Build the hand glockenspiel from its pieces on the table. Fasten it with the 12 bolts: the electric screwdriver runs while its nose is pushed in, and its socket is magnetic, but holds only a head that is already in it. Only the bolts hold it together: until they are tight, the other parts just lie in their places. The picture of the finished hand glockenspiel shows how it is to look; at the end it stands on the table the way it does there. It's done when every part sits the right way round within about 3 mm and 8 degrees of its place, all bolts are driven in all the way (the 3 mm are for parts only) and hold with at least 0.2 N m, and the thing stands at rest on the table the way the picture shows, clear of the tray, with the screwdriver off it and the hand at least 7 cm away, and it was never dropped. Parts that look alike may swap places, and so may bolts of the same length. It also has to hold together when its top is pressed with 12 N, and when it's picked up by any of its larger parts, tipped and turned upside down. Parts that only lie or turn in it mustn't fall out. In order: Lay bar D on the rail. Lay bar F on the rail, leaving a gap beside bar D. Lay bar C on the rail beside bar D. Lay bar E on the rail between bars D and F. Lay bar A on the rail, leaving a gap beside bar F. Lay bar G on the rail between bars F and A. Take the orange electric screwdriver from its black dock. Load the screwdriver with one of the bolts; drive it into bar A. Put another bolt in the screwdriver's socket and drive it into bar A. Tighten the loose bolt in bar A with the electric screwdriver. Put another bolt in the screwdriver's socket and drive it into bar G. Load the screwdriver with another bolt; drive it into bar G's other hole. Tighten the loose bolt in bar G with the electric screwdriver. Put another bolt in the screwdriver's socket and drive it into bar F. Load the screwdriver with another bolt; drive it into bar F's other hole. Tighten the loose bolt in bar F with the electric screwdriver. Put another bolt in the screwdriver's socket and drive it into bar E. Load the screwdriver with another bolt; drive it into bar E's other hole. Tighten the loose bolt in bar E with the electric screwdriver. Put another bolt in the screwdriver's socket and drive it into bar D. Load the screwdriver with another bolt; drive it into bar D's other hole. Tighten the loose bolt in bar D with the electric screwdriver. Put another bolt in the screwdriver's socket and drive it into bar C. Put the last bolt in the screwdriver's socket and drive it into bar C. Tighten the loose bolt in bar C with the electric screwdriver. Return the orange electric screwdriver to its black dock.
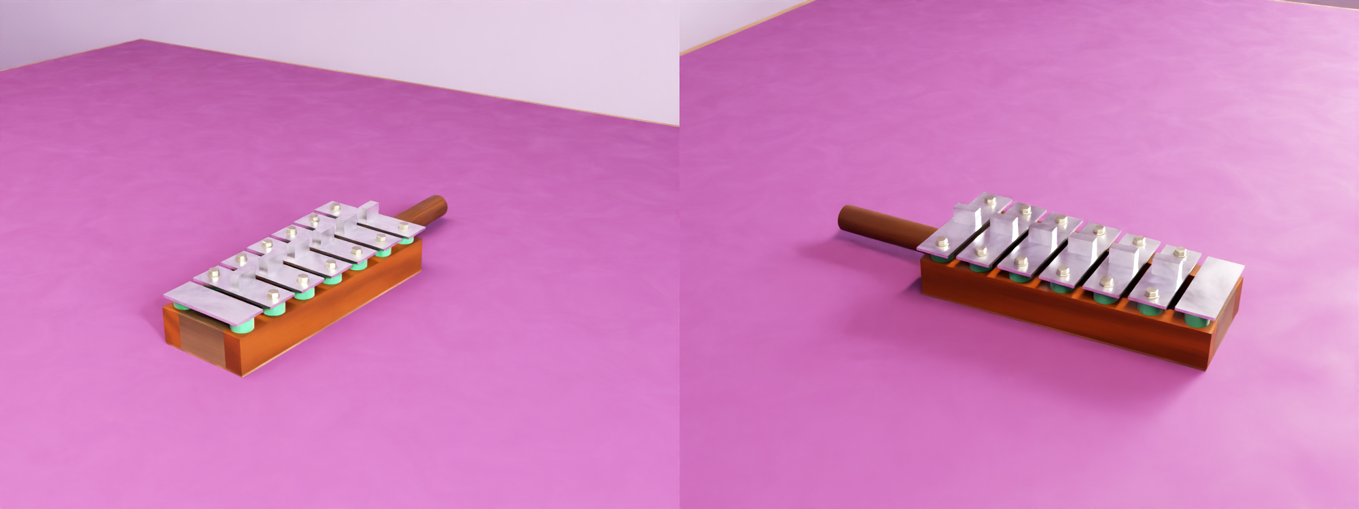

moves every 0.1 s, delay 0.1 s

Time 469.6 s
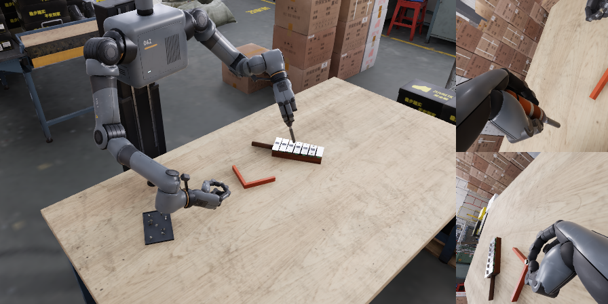C536 R496727506539502592581546465000t518541607i525554609m506544567r487542559e397693534 L551686555529595494492509599021t516473623i525435624m506435625r486457556e513681658

R520508522510499497500 L463478470502499507500
R514500521505499499500 L462483470502499507500e501499462
R509496518 L461489469502499507500
R505496513 L459494469502499507500
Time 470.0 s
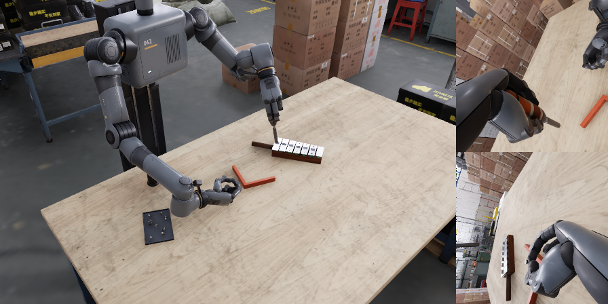C536 R503727515537491592583547471000t518541607i525554609m506544567r487542559e402694537 L534679542519598497489505599021t516473623i525435624m506435625r486457556e514680642

R502497507 L459500469501499507500
L460505469501499508500
L461508469502499508500
L463509470502499507500
